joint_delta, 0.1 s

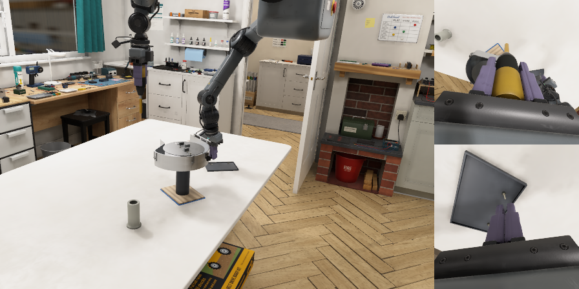R joints 54 24 -125 58 -42 -13 -122, 377 -307 45, -5 -20 -98, 97 -25 0, 5. L joints 95 5 -113 70 -71 13 -10, 547 27 418, 0 0 -100, 24 -97 0, 36. Torso joints 688. Base. Camera -238 1133 652, 36 -87 -33, -91 -40 6

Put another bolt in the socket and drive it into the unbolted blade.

R493493499484505505496502 L501500500501499500500491
